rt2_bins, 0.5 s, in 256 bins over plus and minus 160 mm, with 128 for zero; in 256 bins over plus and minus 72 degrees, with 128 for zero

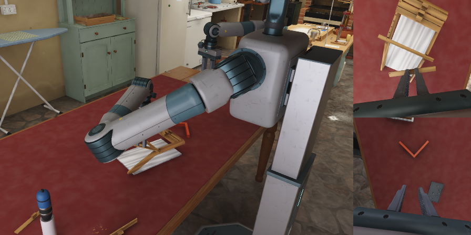R 473 -371 1019, 0 0 -100, 96 -28 0, 39. L 456 198 881, 0 0 -100, -96 -28 0, 17. Camera -262 1065 1594, 48 -75 -46, -82 -56 6

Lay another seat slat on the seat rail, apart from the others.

0 128 128 128 128 128 128 177 141 72 122 128 128 85 233
